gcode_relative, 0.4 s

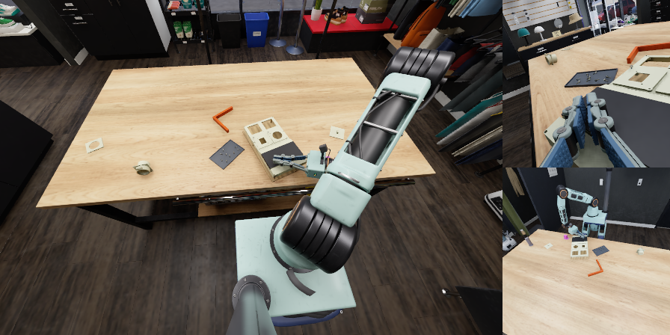R 358 -20 831, 35 92 -19, 93 -36 0, 5. Base. Camera -14 129 1428, 50 -5 -87, -9 -100 0

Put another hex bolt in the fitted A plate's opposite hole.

G91 G1 X5.4 Y-1.6 Z16.7 A-3.0 B1.0 C0.0 S0.0
